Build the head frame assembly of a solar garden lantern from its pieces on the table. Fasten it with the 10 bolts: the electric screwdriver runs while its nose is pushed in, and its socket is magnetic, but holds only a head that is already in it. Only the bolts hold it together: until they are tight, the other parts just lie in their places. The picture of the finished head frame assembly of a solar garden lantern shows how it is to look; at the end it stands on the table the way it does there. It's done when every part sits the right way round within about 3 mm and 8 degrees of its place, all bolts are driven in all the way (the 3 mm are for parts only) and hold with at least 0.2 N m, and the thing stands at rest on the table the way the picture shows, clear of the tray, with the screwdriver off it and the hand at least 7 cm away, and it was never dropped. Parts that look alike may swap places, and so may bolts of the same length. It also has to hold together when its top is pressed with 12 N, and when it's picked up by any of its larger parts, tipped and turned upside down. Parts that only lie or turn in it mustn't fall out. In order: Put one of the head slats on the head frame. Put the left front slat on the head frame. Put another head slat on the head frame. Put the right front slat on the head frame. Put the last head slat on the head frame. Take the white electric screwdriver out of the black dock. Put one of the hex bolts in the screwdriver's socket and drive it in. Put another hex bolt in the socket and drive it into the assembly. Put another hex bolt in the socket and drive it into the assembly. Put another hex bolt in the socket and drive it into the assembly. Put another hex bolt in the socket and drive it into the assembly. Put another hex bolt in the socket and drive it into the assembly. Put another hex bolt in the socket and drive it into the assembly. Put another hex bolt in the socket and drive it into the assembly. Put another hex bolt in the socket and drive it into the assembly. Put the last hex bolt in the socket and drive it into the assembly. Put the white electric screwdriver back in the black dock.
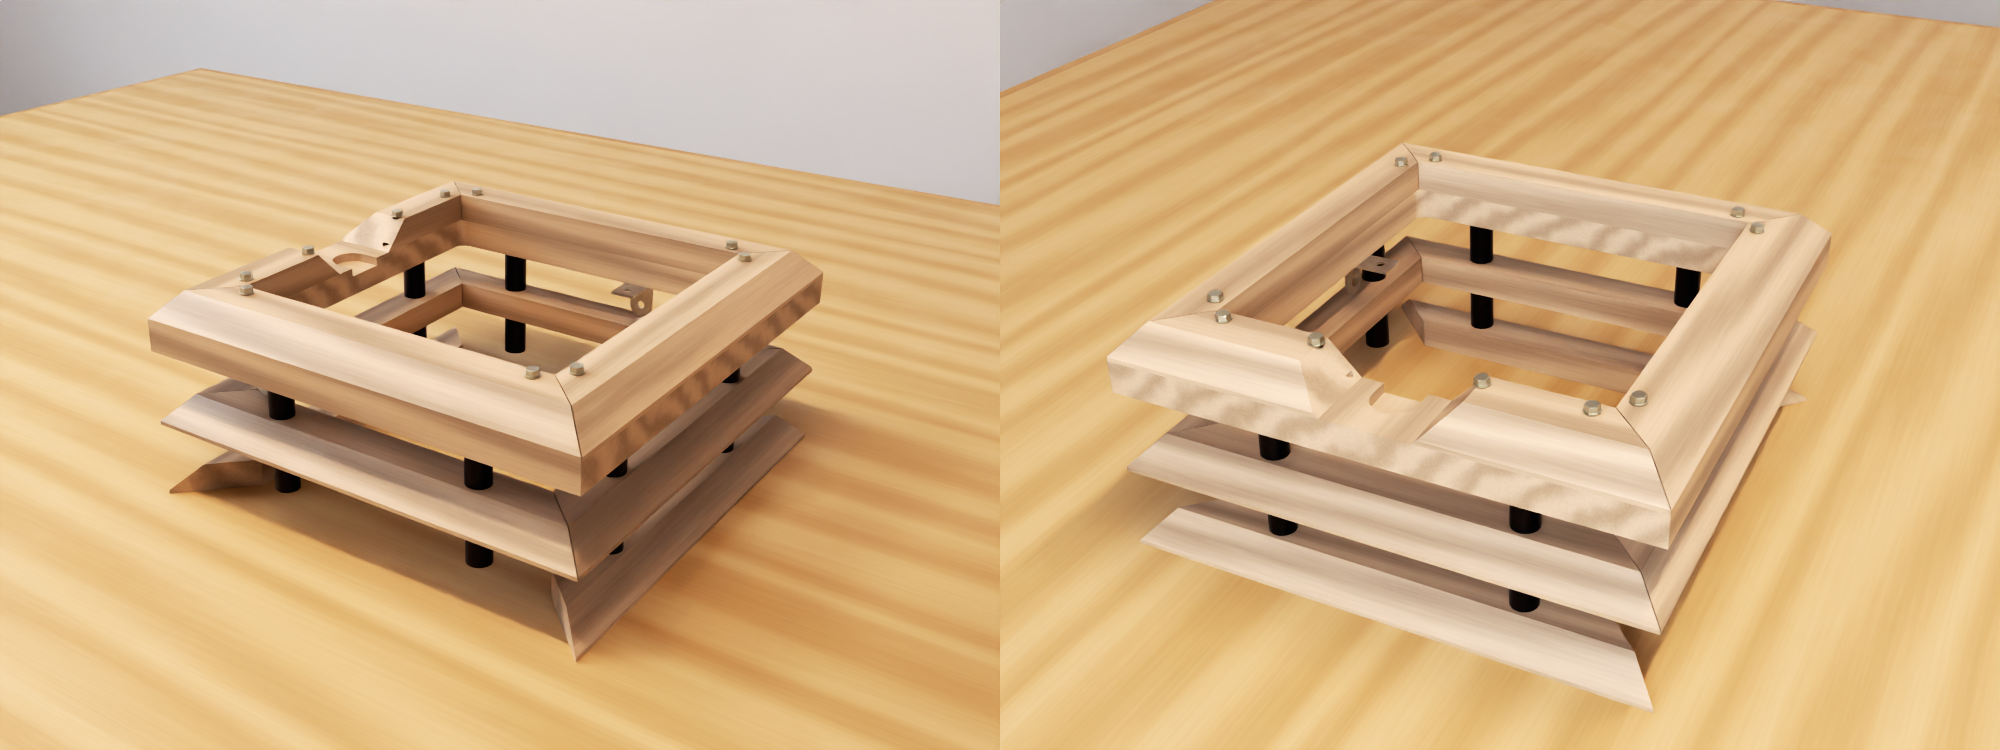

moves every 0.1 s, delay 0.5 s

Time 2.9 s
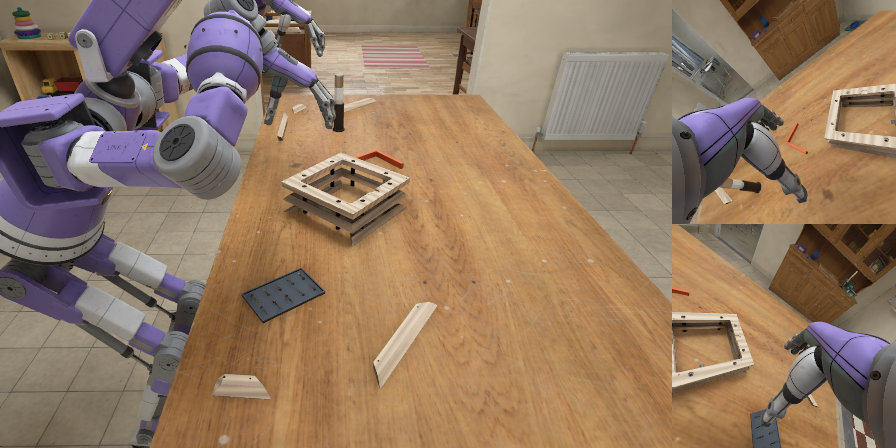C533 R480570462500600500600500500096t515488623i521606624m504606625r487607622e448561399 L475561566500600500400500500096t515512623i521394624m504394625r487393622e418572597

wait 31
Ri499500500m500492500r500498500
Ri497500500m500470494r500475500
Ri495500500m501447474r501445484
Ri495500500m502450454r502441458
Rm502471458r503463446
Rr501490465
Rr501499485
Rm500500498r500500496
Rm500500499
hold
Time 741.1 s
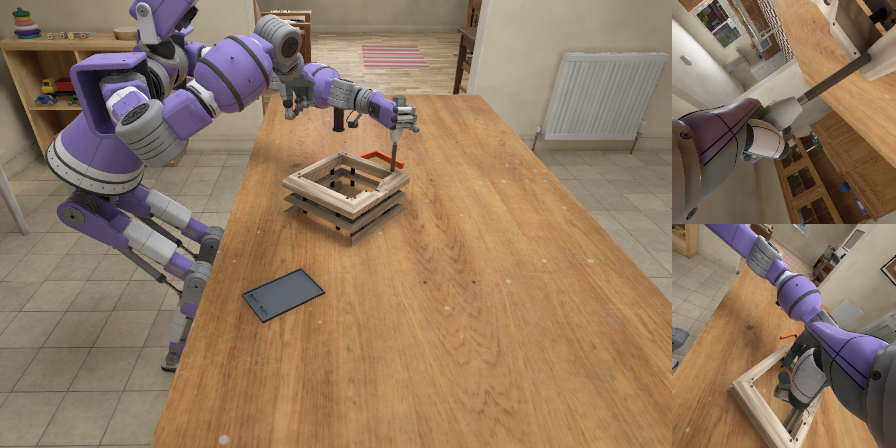C533 R476584501500600500531500595003t517534606i518560608m506543574r490540566e417568440 L553589515600507504496496600000t535436602i520462568m506463568r491467563e455582593

L499493501
L499494500m499491491
hold
L500499500
Li500493491
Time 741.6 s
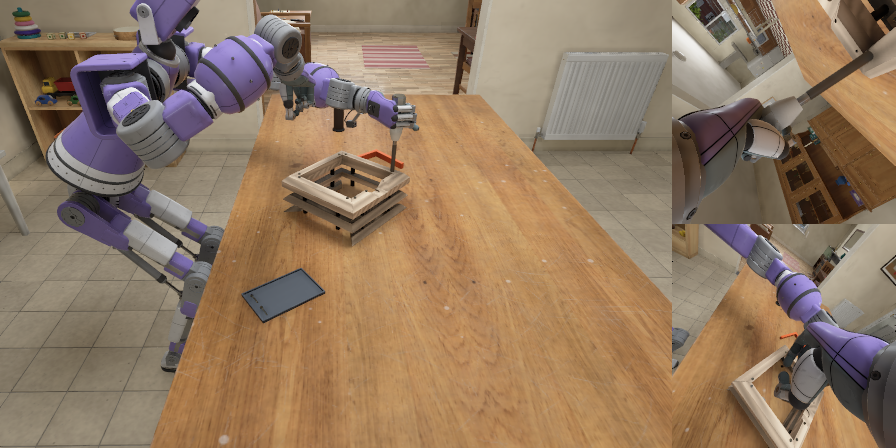C533 R476584501500600500531500595003t517534606i518560608m506543574r490540566e417569440 L552587516599505508492496600000t535436602i520462568m506463568r491467563e455582593

hold
Lm500491490
hold
hold
hold
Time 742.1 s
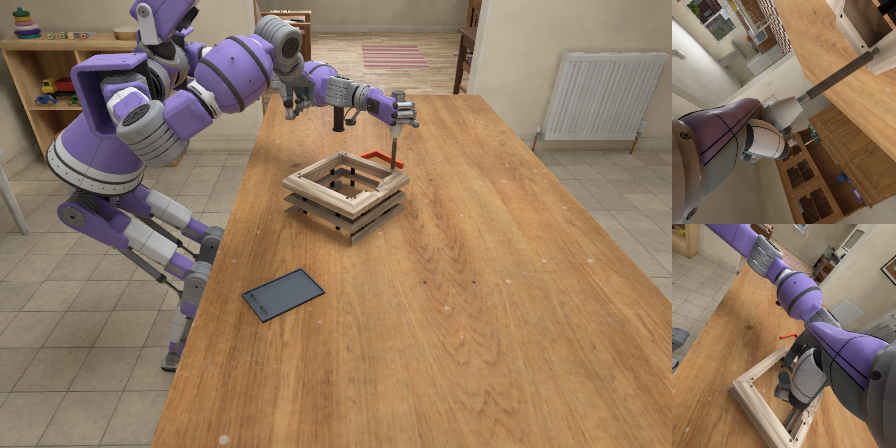C533 R476584501500600500531500595003t517534606i518560608m506543574r490540566e417569440 L552586516599505509492496600000t535436602i520462568m506463568r491467563e455581593

Li501493491
hold
hold
hold
hold
Lm501491491
hold
hold
Li502493491
hold
hold
Lr498491488
Lm500491491
Li501493491
Lm499491491
Lr499490489
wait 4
Li500493491
hold
hold
Lr500490489
Lm501491491
hold
hold
Li501493491
hold
hold
Lm500491491
hold
Lr499490490
R502501499500498500500 L500498500
R505503496500495500500 L500496500e500494500
R509506493500490501500 L497493501
R512509491500485502500 L493489504i502493491
R515512490499480503500 L487485509m499491491
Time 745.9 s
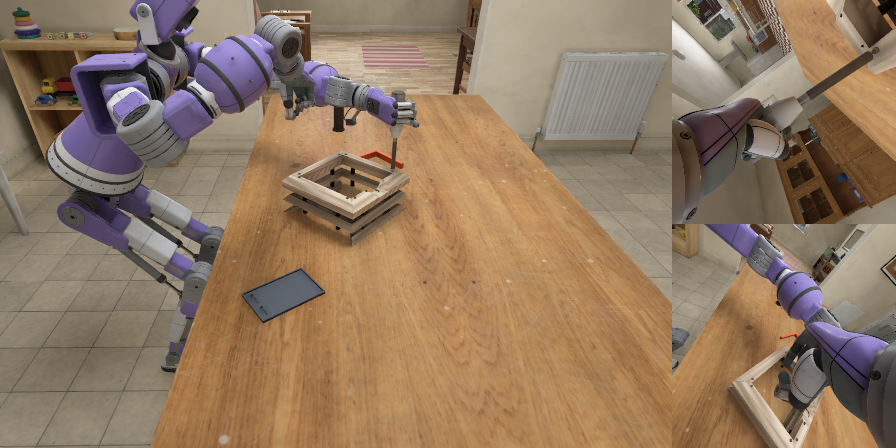C533 R476584501500600500531500595003t517534606i518560608m506543574r490540566e417569440 L552586516599505509492496600000t535436602i520462568m506463567r491467563e455581593

R518513488499477503500 L480479513
R518515487499475503500 L473477516e501486534
R517516486499474502500 L469476520
R514516487498474502500 L467477522
R511517487497474503500e523494525 L464475523i501493490
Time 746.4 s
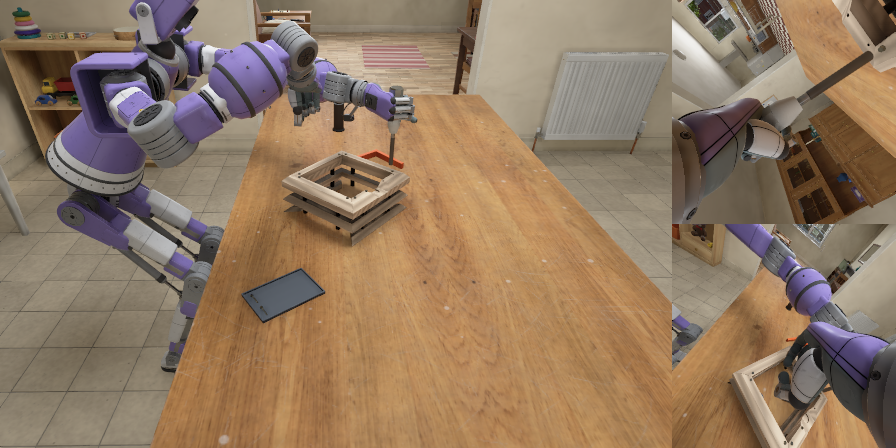C533 R481588497498600500510500600003t517534606i518560608m506543574r490540566e423570444 L549582517599505509492496600000t535436602i520462568m506463568r491467563e456578597

R509517488497476502500e517487522 L465475522r498490489e494483532
R507516487497477501500e513479519 L466474522m500491491
R504517487497476501500e510474518 L466472523499500501500
R501519486497476501500e508476517 L466476526
R498519486497476501500e506482514 L469475528500501501500
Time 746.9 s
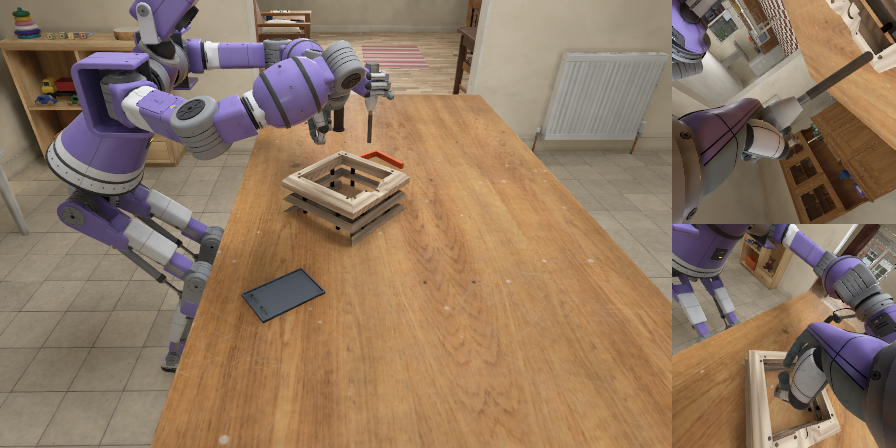C533 R489597489493600496459501591003t517534606i518560608m506543574r490540566e437570457 L531569529600505508492496600000t535436602i520462568m505463568r491467563e456572617

R495521486497475501500 L470476530500503501500i500493491r499490489e483487535
R491524485497474501500 L472477533500505501500
R488524487497474501500e497500496 L476480534500506501500m501491491
R486523486497473500500 L478475537500507501500e469488541
R483525485496473500500 L481479541500508501500r500490489
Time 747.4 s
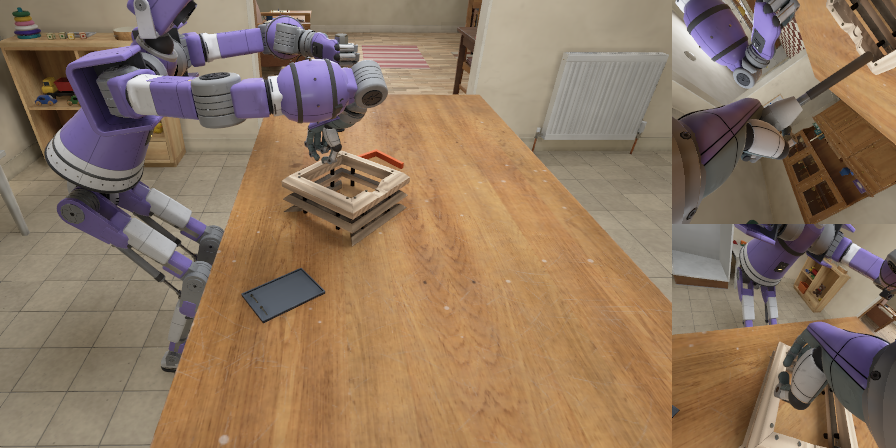C533 R490607481494599488424503565003t517534606i518560608m506543574r490540566e443559466 L514555543600505506494496600000t535436602i520463568m505463568r490467563e450561633

R479528483496473500500 L486483545500508501500
R476527483497473500500 L491484544500508501500i501493491e458495536
R475525483497473500500e482505476 L495483543499508501500e460496529
R476524485497474499500 L499487541499508501500e464499522
R476525485497477500500e482509479 L502492536500506501500e472504515
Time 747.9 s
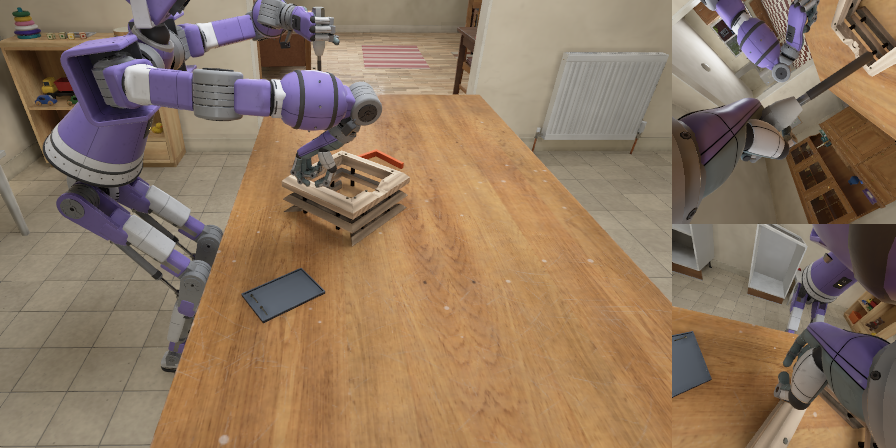C533 R483620473500598480402505521003t517534606i518560608m506543574r490540566e441558463 L502545562600506494506496600000t535436602i520462568m506463568r491467563e436557655

R480518486498480499500 L503489529499505500500
R482518489498485500500 L503497520500504501500m499491491e489508504
R490508494499490499500e491501491 L502492512499503500500
R494505497500495500500 L501498506
R499500499
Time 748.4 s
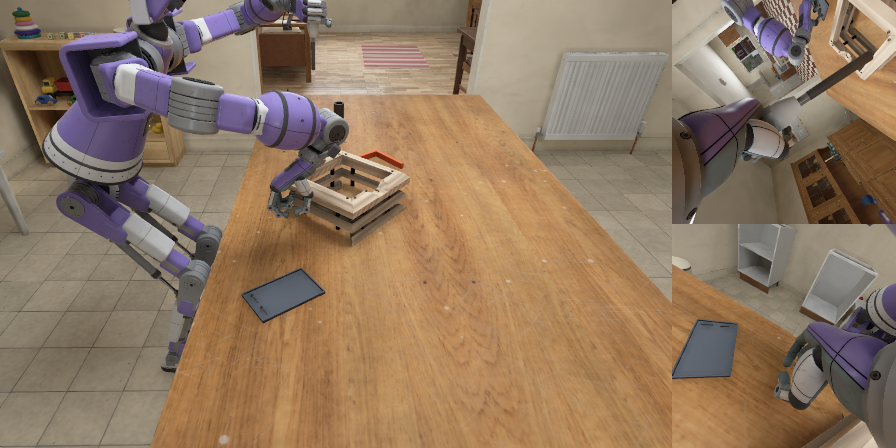C533 R470634465511597478404505474003t517534606i518560608m506543574r490540566e432560452 L501539582598507481520496598000t535436602i520462568m506463568r491467563e418555671

L500500501r499491489
hold
Li502493491
hold
hold
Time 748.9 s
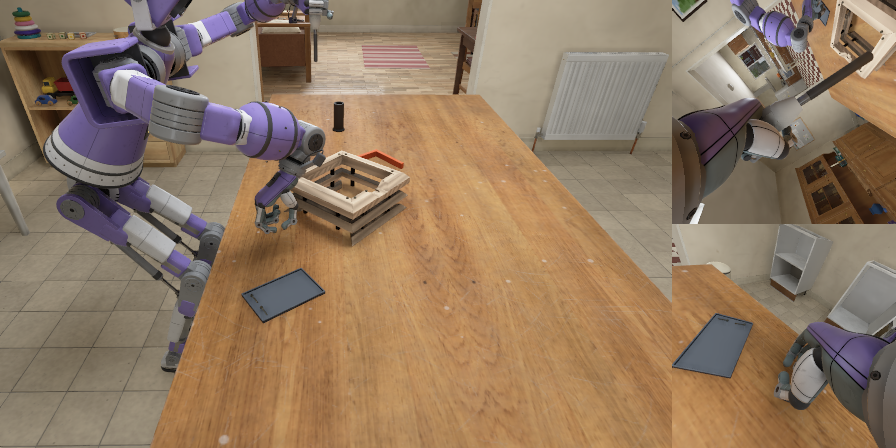C533 R466637462515596478408506462003t517534606i518560608m506543574r490540566e427562448 L501537587597506477523497597000t535436602i520462568m505463567r491467563e415558673

B500499500
B498495500
Li501493491 B495489500
B492482500
L499499497501500500500 B489475500
Lm500491490 B487471500
B485467500
L499499500r498490489 B485466501
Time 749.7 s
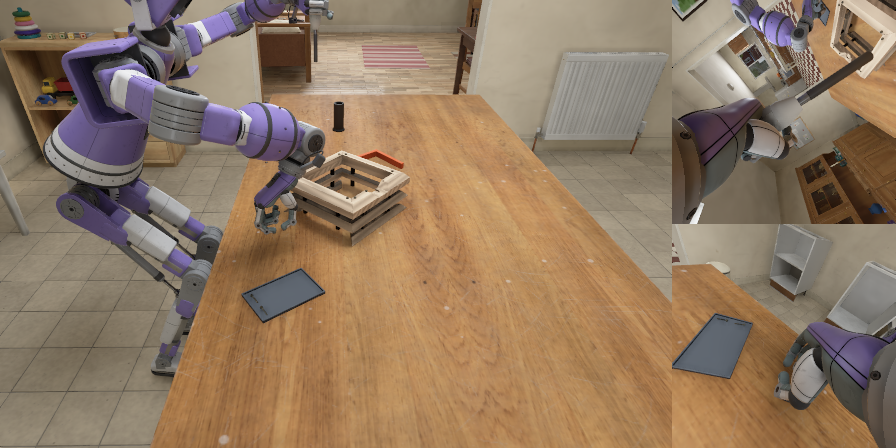C533 R466637461515596478408505462003t517534606i518560608m506543574r490540566e426562446 L501537586597506477523498597000t535436602i520462568m505463567r491467563e414558671

B485466501
B486468500
B487471500
Lm500491491 B489475500
Li500493491r499490489 B491480500
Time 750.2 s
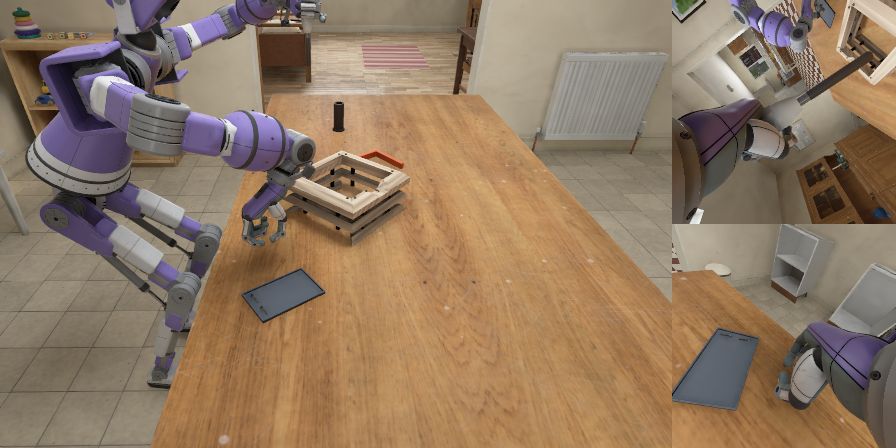C533 R459637445515597478408506462003t517534606i518560608m506543574r490540566e419562430 L494537569597506477523497597000t535436602i520462568m505463567r491467563e407558655

B494488500
B498495500
hold
Lr500490489
R500500500
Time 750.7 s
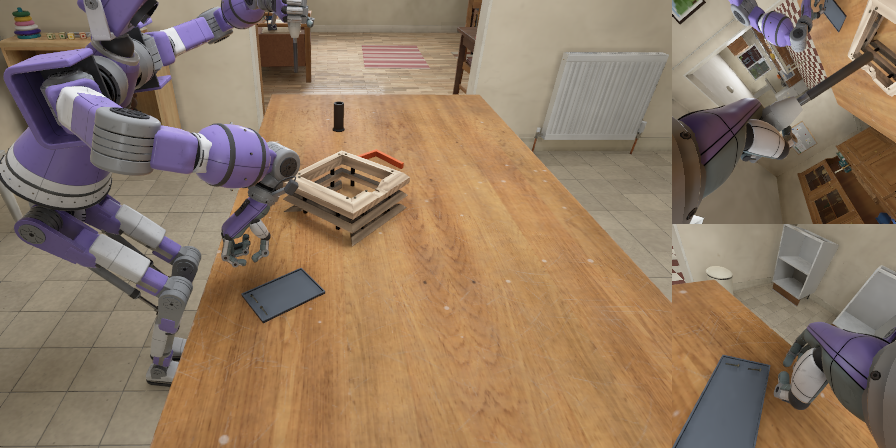C533 R453637431515597479408506462003t517534606i518560608m506543574r490540566e413562415 L487537556597506477523497597000t535436602i520462568m505463567r490467563e401558640

Li501493491
hold
hold
hold
hold
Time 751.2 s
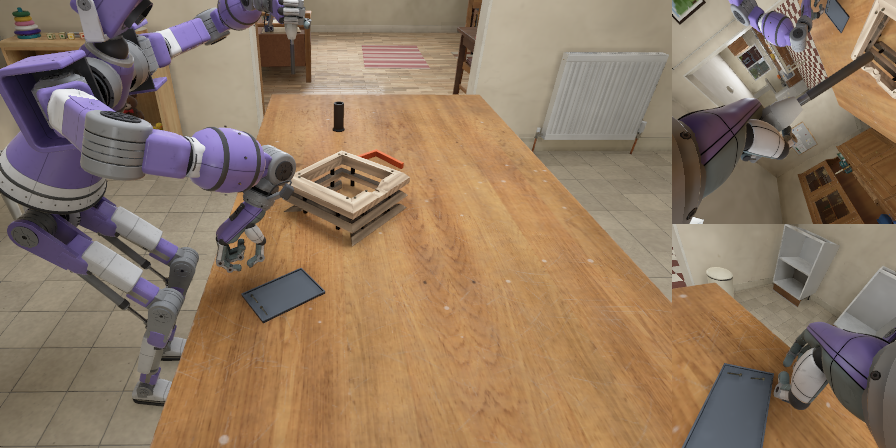C533 R452637429515597478408506462003t517534606i518560608m506543574r490540566e413562414 L487537554597506477523497597000t535436602i520462568m505463567r491467563e400558639

Li502493491
hold
hold
Lr499490489
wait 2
R500501500
R499505501 Li501493491
R499514502 Lr498490489
R499518501
R499517500
R499512500
hold
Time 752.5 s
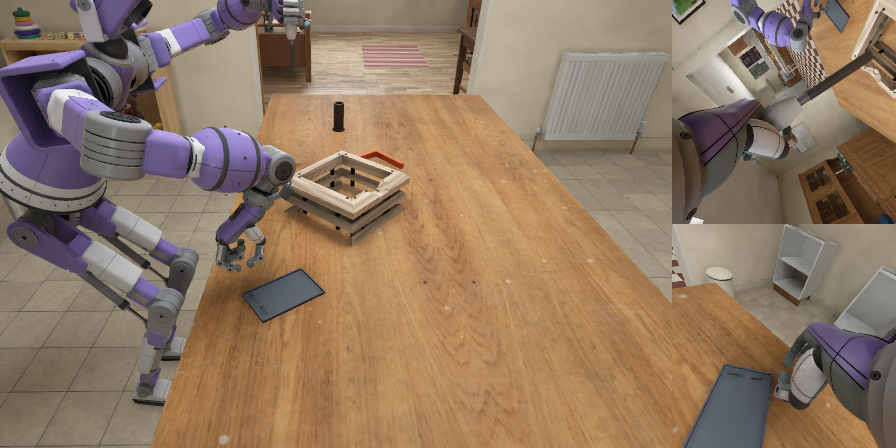C533 R452638429515597478408506462003t517534606i518560608m506543574r490540566e413563414 L487537554597506477523497597000t535436602i520462568m506463567r491467563e400558639

Li500492491
Lr499490489
hold
hold
Lm500490492
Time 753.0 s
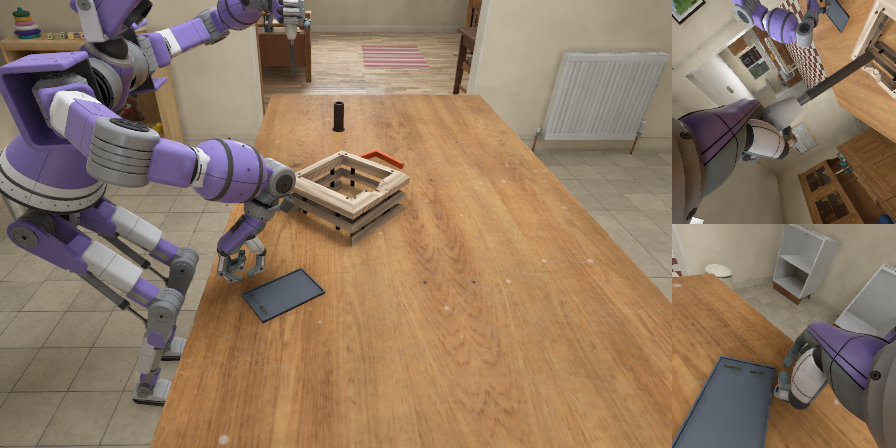C533 R451645429515597478408506462003t517534606i518560608m506543574r490540566e414566415 L487537554597506477523497597000t535436602i520462568m505463567r490467563e400558639

Li501493491
Lr500490489
hold
Li502493491
Lm500491491
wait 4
Lr499490489
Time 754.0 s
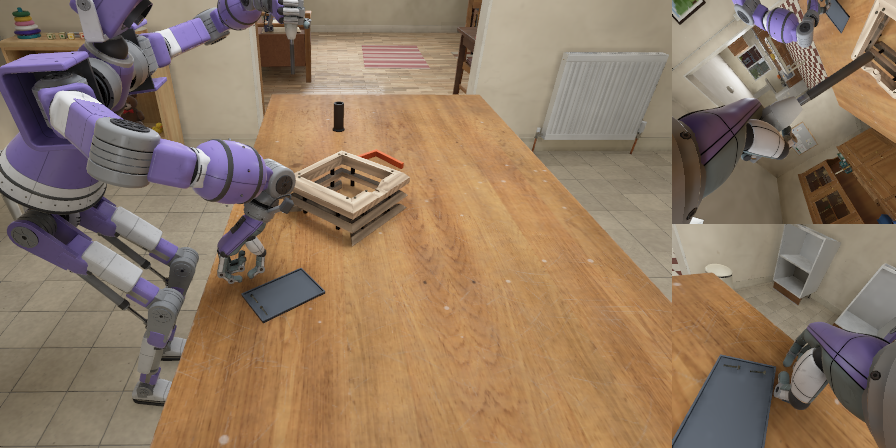C533 R451645429515597478408506462003t517534606i518560608m506543574r490540566e414566415 L487537554597506477523497597000t535436602i520462568m506463568r491467563e400558639

Li501493491
R502502497500501500500
R505504493 Lm500491490
R508506488500502500500
R510508485500503500500
R509509488 Lr498490489
R507508492499502499500
R504507496 Li500493491
R501507499500500500500
R500505500
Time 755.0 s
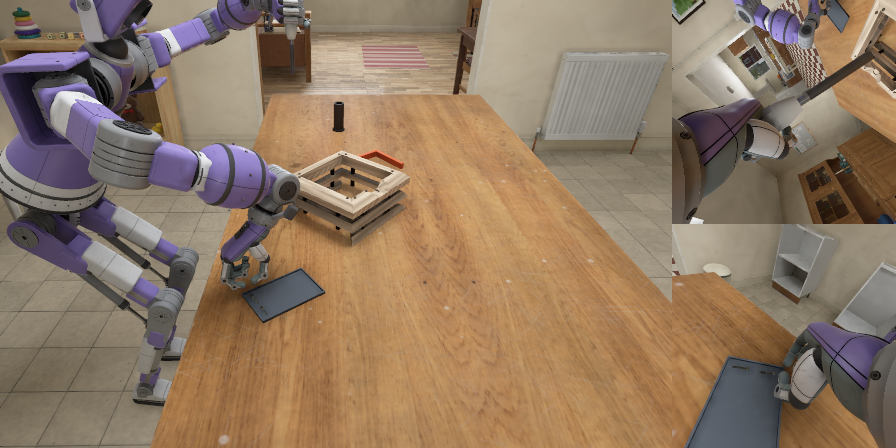C533 R455648424514597478406505465003t517534606i518560608m506543574r490540566e415567416 L487537554597506477523497597000t535436602i520462568m506463567r491467563e400558639

R500503500
Lr499490489
hold
hold
Ri499502502 Li501493490
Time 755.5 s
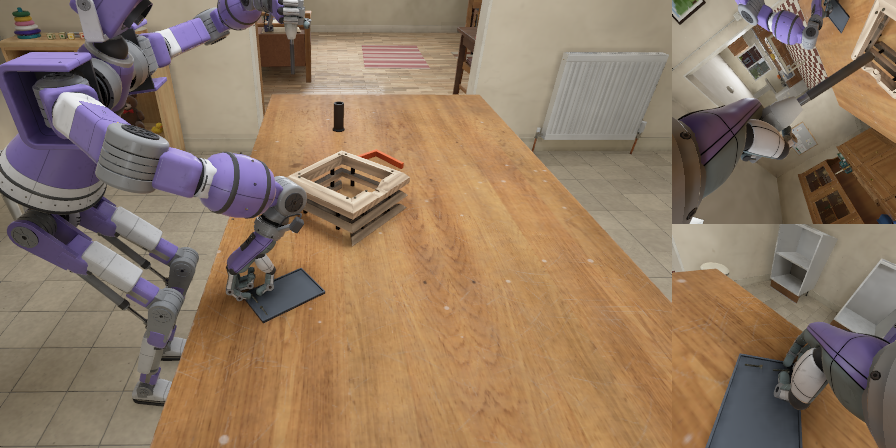C533 R456651423514596477406505466002t517534606i518560607m506543574r490540566e416569417 L487537554597506477523497597000t535436602i520462568m506463567r490467563e400558639

hold
Lm500491491r500490489
Ri499501502
Rt500504500i500496501
Li502493491
Rt500504500i500496501
Ri500496500
Ri500496500
Rt500503500 Lr499490489
Rt500504500 Li501493491
Rt500500499i500499500
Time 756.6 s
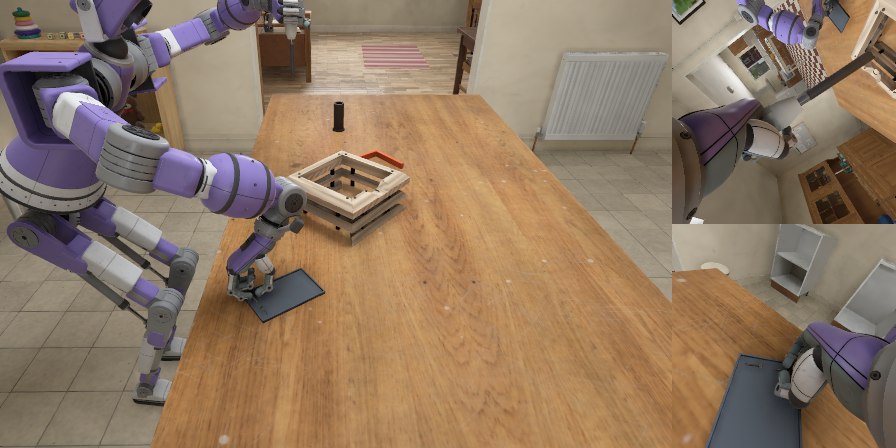C533 R456651422514596477406505466000t517538606i519556607m506543574r490540566e416570417 L487537554597506477523497597000t535436602i520462568m506463567r491467563e400558639

Rt501502498i501497499m500500498r500501498
Rm500500497r500500497
R502501502t500503498m500500497r500500497
R504501503m500500497r500500497 Lr498490489
R505501504m500500497r500500497
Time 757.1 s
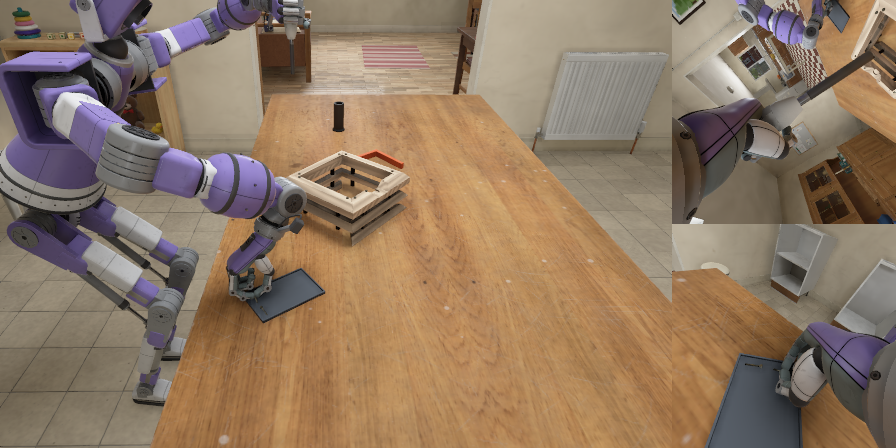C533 R456652423514596477406505466000t517539607i519553608m506543574r490540566e416570417 L487537554597506477523497597000t535436602i520462568m506463567r491467563e400558639

R506502505m500500497r500500497
R506502505t501503498m500500497r500501498 Li500493491
R506502505m500501498
R505502505r500501499 Lm499491491r499490489
R505503504m500501499
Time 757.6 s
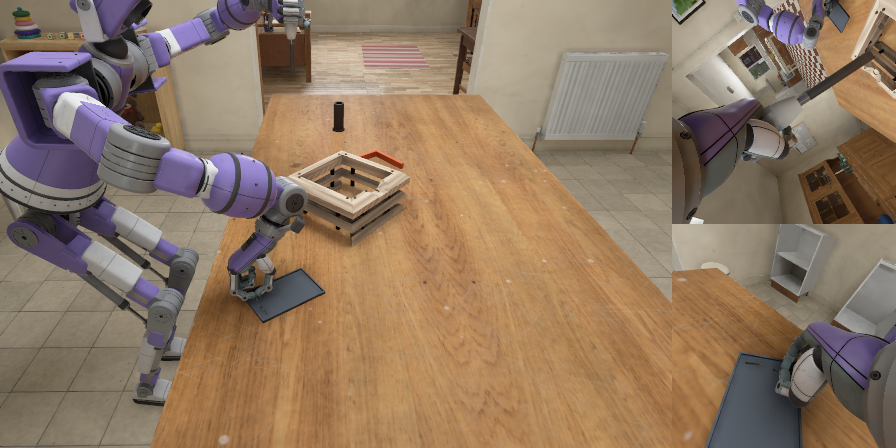C533 R457652423514596477406505466000t517539606i520552607m506543570r490540562e417570418 L487537554597506477523497597000t535436602i520462568m506463567r490467563e400558639

R504503503
hold
Rt500502500i500501501m500500501r500500501 Li501493491m500491491
Rt500498500i499505501m500499504r500499503
Rt500495501i499508502m500499507r500499506 Lr500490489
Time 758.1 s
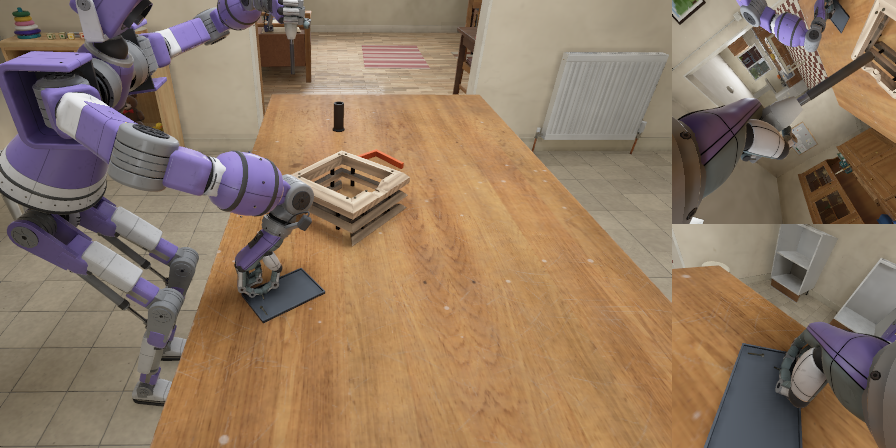C533 R460652426514596477406506466000t518539606i520551606m506544567r490542559e420570421 L487537554597506477523497597000t535436602i520462568m505463567r490467563e400558639

Ri499509502m500500506
Rt500496501i498508503m500499503r500500504 Li502493491
Rm500500502 Lm500491491
hold
Rt500498500
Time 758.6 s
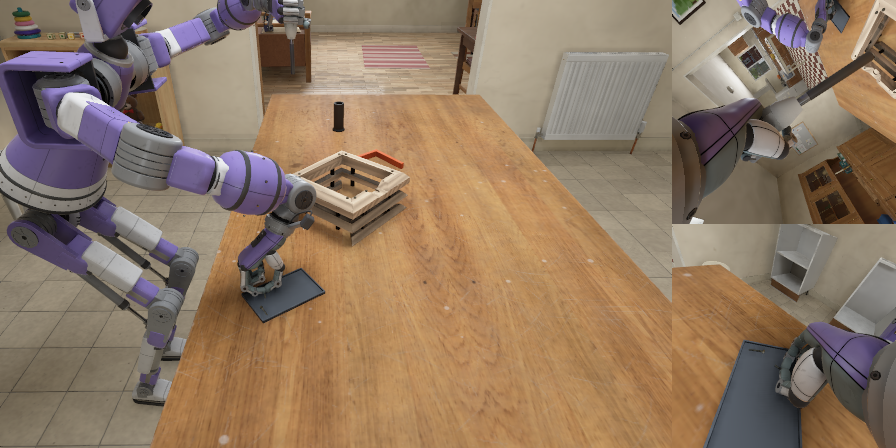C533 R461652426514596478406506466000t518538606i520554606m506543570r490541562e420571422 L487537554597506477523497597000t535436602i520462568m505463567r491467563e400558639

hold
Lr499490489
Rt500501500i499503502
Rt500501500 Lm500491491
Li501493491
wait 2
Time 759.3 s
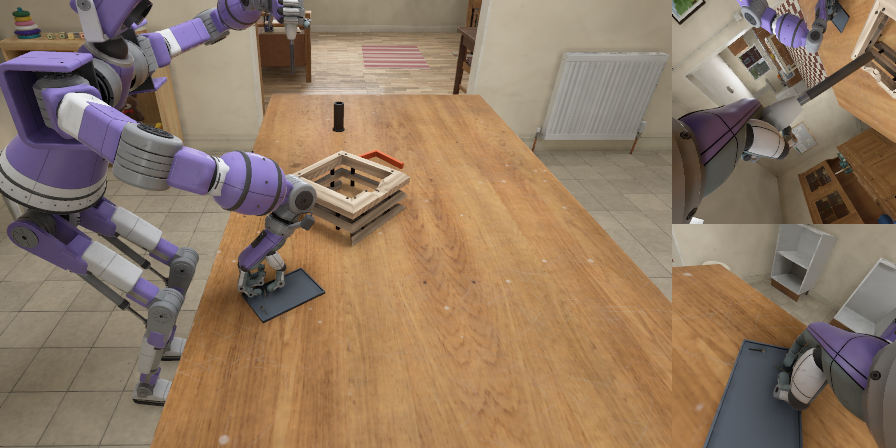C533 R461652426514596477406506466003t518534606i518560607m506543574r490541566e420571422 L487537554597506477523497597000t535436602i520462568m505463567r491467563e400558639

Ri499503502
R499500500e501496500
R499496500i499503503 Li500492491
R498490502
R497482507i499500500 Lr498490489
R496478512i501498498
R495483515
R493492515 Li501493491
R494501512
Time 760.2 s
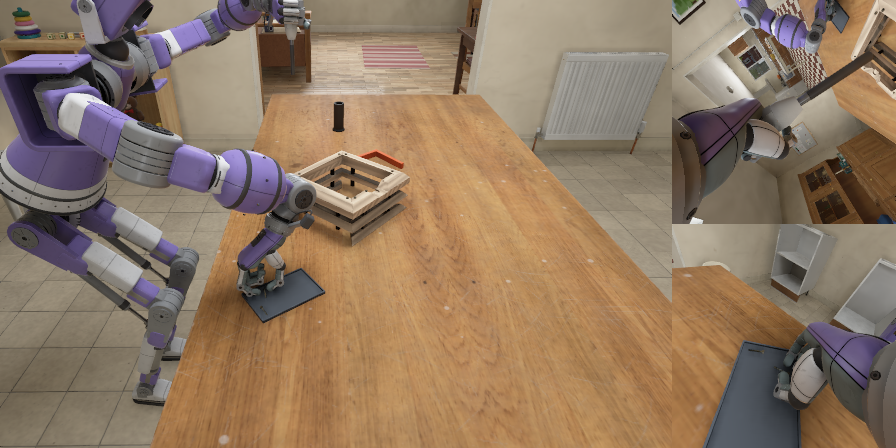C533 R461650427514596478406506466004t518534606i517563610m506543574r490541566e420569421 L487537554597506477523497597000t535436602i520462568m505463567r491467563e401558639

R496506508 Lr499490489
hold
Li502493491
hold
Lr500490489
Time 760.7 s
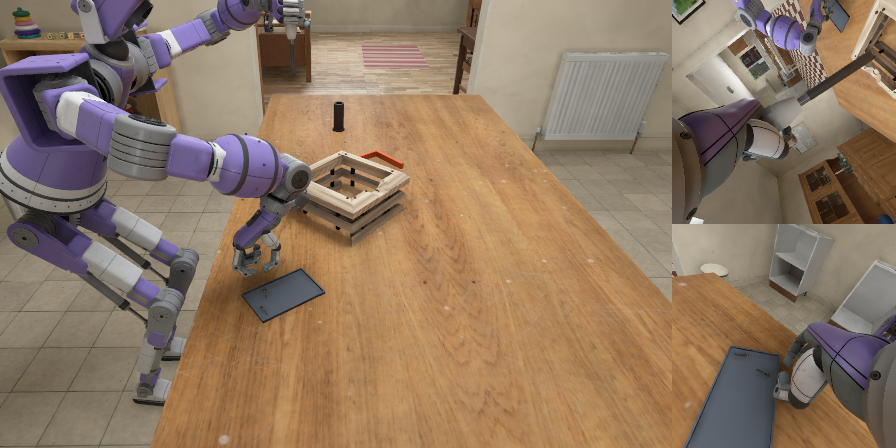C533 R458644433514596477406506466004t518534606i518561608m506543574r490541566e420566421 L487537554597506477523497597000t535436602i520462568m505463567r490467563e401558639

hold
hold
hold
hold
Li501493491
Lr499490489
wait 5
Li500493491
hold
R502502497500501500500
R504504493500503500500 Lr498490489
R507507487500505500500
R509509482500506500500
R507510484500506500500
R504510491 Li501493490
